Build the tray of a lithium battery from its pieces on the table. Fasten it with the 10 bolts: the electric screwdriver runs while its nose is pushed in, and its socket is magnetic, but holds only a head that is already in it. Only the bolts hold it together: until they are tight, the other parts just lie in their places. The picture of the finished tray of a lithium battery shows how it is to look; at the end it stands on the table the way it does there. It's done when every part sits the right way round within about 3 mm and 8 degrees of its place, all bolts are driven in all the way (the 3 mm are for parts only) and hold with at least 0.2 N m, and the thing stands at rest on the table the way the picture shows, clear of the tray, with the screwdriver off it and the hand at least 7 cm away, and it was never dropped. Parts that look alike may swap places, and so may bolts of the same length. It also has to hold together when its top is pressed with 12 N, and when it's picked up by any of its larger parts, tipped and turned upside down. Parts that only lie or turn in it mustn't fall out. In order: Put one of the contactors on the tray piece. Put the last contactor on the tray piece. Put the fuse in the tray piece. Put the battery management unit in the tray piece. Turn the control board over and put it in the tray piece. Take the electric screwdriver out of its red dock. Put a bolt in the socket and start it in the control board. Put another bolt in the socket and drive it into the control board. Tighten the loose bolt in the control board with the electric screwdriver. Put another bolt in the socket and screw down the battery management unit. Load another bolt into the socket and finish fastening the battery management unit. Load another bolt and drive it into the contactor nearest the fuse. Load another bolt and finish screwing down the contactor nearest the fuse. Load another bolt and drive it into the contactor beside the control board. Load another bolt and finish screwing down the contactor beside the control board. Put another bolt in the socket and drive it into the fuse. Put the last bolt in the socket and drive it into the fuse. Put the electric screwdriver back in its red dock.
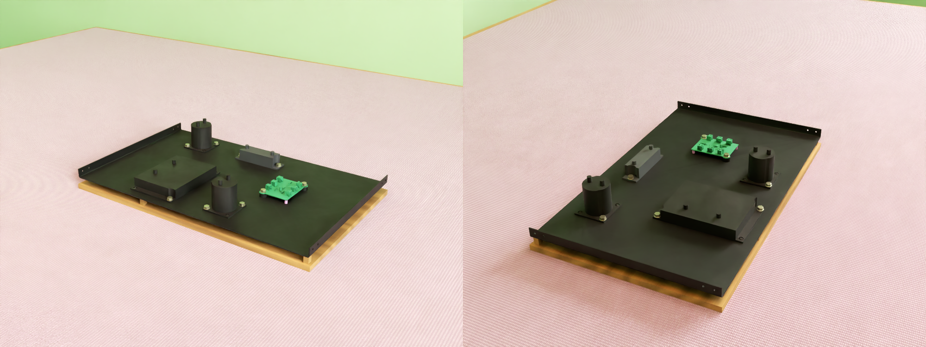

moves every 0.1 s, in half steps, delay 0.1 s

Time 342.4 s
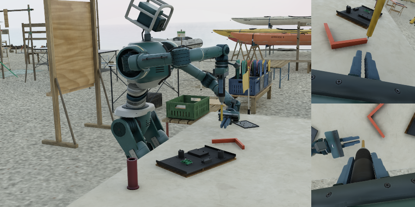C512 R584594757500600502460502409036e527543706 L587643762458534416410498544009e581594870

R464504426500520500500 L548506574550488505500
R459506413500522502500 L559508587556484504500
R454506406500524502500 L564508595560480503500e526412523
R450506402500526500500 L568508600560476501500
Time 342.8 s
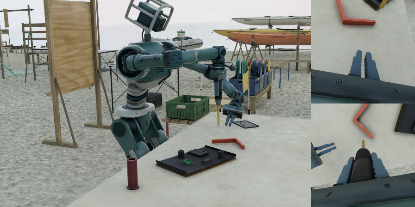C512 R575596739500600502446501416036e513544692 L599644780465563430407480530009e588576878

R451504400500528500500 L566506600561474499500
R450504402500526500500 L565508602561472497500
R452504404500526502500 L567506602559470494500
R452504404500526502500 L567504602557468490500
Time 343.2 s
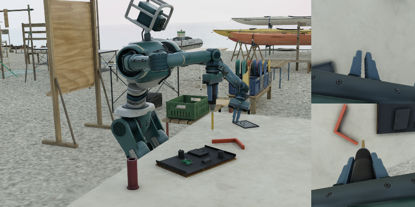C512 R566597721501600502432502427036e500545684 L611646798475585454403475505009e590565880

R452504402500526500500e422502473 L566502600556468488500e507450489
R452506402498526500500 L560504593550470485500
R452506402498526500500 L553506584544472485500
R452508404500526502500 L543512569536476488500
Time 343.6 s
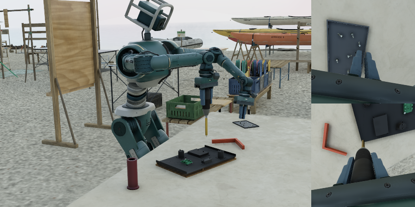C512 R556599701501600501420502441036e484546678 L625646819490598485404487474009e591555879

R452506404500526500500 L535514552527482489500
R452506404500526500500 L522516535519488492500e503510490
R452504402500528500500e446502498 L514516522511494495500
R452502404500528500500 L505512509504498498500e500514498
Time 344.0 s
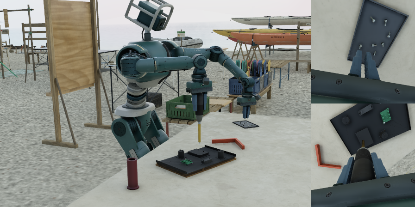C512 R544601678501600502409501459036e468550676 L632650832499600506409502459009e592555876

R454502404498526500500 L502508502
R455510411498524502500
R460512419498522500500
R467516436500518500500
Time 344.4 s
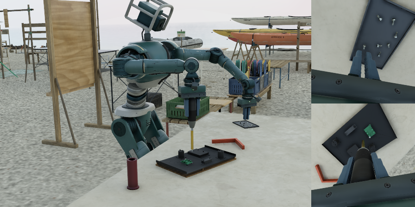C512 R536603661501600501403501475036e462549676 L633651832499600507409503459009e592556876

R473520449500514500500
R486520466500508500500
R492518481498504500500
R497514492498502500500 L500500500
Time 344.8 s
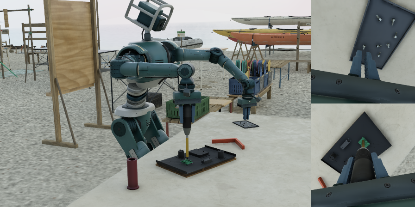C512 R530607649501600501401501485036e460551676 L633651832499600507409502459009e592556876

R498508498
R500502500
hold
hold
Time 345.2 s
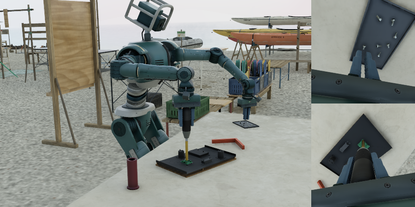C512 R530609648501600500401501486036e460551676 L633651832499600507409502459009e592556876

R500498502
hold
hold
hold
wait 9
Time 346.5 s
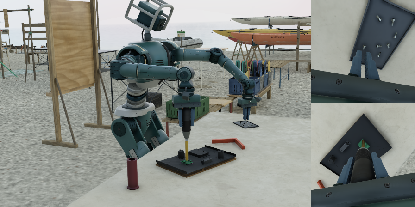C512 R530610648501600500401501486036e460551676 L633651832499600507409502459009e592556876

hold
hold
hold
hold
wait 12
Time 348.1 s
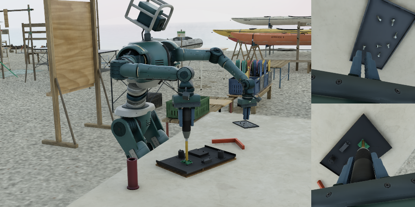C512 R530610648501600500401501486036e460551676 L633651832499600507409502459009e592556876

hold
hold
hold
hold
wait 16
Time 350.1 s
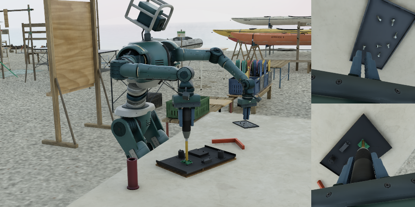C512 R530610648501600500401501486036e460551676 L633651832499600507409502459009e592556876

hold
hold
hold
hold
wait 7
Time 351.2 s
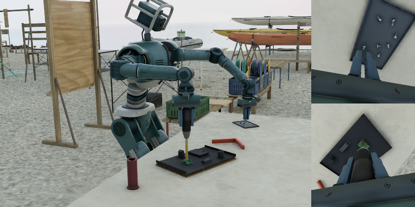C512 R530610648501600500401501486036e460551676 L633651832499600507409502459009e592556876

hold
hold
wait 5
L500502500
L500506500
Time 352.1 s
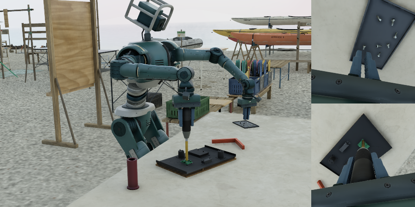C512 R530610648501600500401501486036e460551676 L633651832499600507409502459009e592556876

L500508500
L500508500
L500508500
L500510500
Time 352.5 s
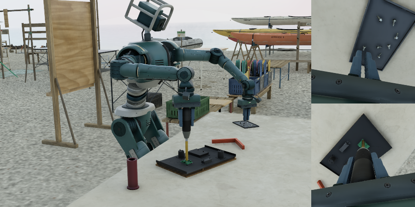C512 R530610648501600500401501486036e460551676 L633653832499600507409502459009e592557876

L500510500
L500510500
L500510500
L500508500
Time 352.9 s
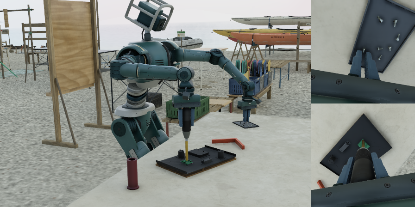C512 R530610648501600500401501486036e460551676 L633655832499600507409502459009e592558875

L500506500
L500504500
L500504500
hold
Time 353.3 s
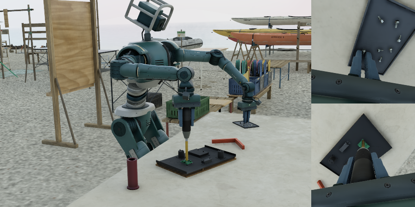C512 R530610648501600500401501486036e460551676 L633656832499600507409502459009e592559874

hold
L500500500500500500491
hold
hold
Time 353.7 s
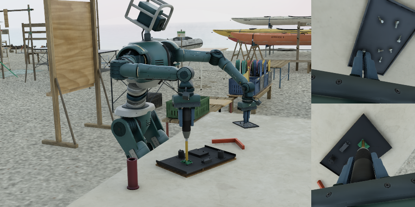C512 R530610648501600500401501486036e460551676 L633656832499600507409502459003e592559874

hold
hold
hold
hold
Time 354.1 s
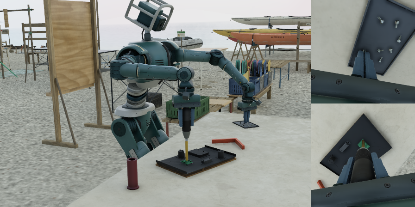C512 R530610648501600500401501486036e460551676 L633656832499600507409502459002e592559874

hold
hold
hold
hold
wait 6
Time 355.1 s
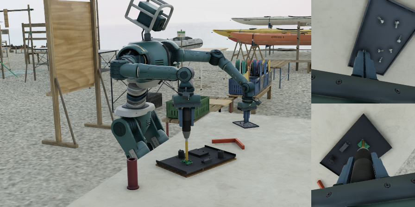C512 R530610648501600500401501486036e460551676 L633656832499600507409502459002e592559874

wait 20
R500498500
R502500500
R502502500
R502504500
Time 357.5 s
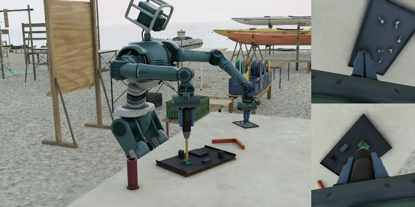C512 R530610648501600500401501486036e460551676 L633656832499600507409502459002e592559874

R500504500
R500502500
R500502500
R500502500
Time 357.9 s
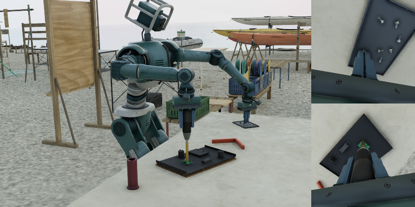C512 R530611648501600500401501486036e460552676 L633656832499600507409502459002e592559874

R500502500
R500498500
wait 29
R500496500
R500492502
R500490502
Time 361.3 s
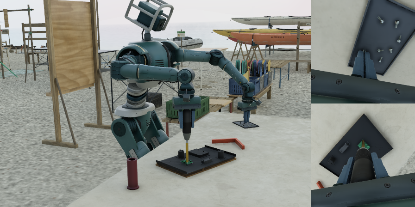C512 R530611648501600500401501486036e460552676 L633656832499600507409502459002e592559874

R500492500
R500498500
R500502500
R500504502
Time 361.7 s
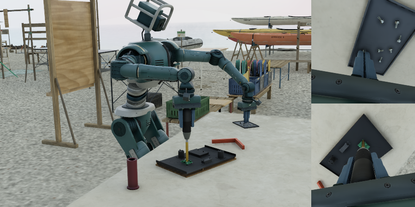C512 R530611648501600500401501486036e460552676 L633656832499600507409502459002e592559874

R500502500
R500502500
R500502500
R500498500
hold
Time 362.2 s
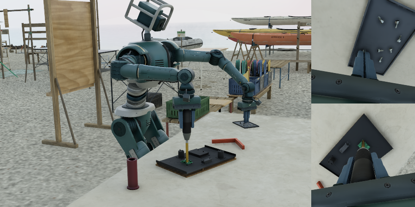C512 R530611648501600500401501486036e460552676 L633656832499600507409502459002e592559874

hold
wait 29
R502498502
hold
R502500502
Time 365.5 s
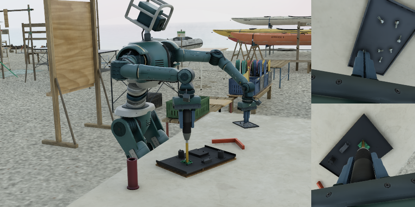C512 R530611648501600500401501486036e460552676 L633656832499600507409502459002e592559874

R500500502
hold
R496498502
R496500500
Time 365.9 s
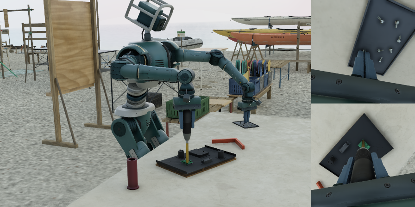C512 R530612649501600500401501486036e460552676 L633656832499600507409502459002e592559874

R496500496
R500500496
R504500498
R506500501500500500500
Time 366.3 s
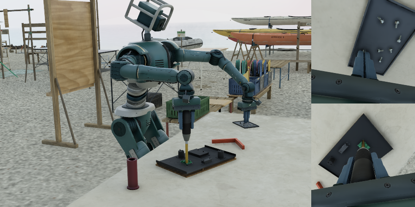C512 R530612648501600501401501486036e460552676 L633656832499600507409502459002e592559874

R506500503
R502500504
R499502506
R496500504
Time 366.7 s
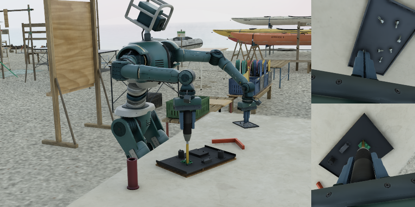C512 R530613649501600500401501486036e461552676 L633656832499600507409502459002e592559874

R494500501
R496500500
R500500498
hold
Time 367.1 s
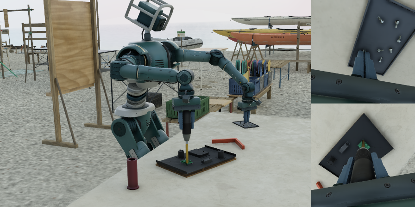C512 R530613649502600500401502486036e460552676 L633656832499600507409502459002e592559874

hold
hold
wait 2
Re500540502
Le500500500
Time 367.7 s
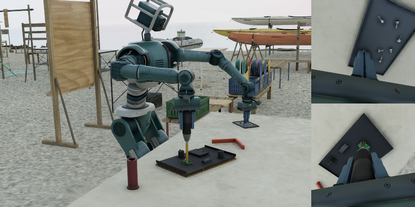C512 R530613648501600500401501486036e460552676 L633656832499600507409502459002e592559874

hold
R500502500
R498508500
hold
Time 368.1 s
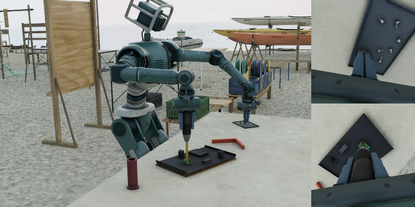C512 R530613648501600500401501486036e460555676 L633656832499600507409502459002e592559874

R498506498
R500506500
R500508500
hold
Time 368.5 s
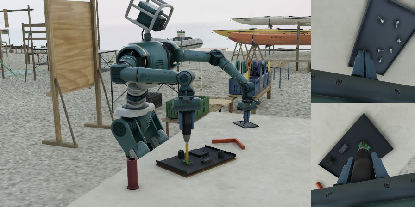C512 R530613648501600500401501486036e460556676 L633656832499600507409502459002e592559874

hold
hold
R500508500
hold
